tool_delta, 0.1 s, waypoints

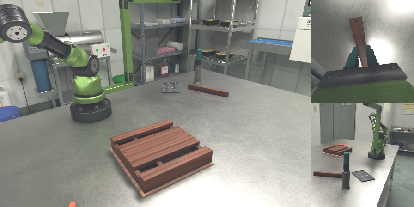R -642 398 541, 0 100 0, 50 0 -87, 26. Camera 432, -1 41 91, 100 2 0

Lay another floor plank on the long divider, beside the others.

R527526478500500479474
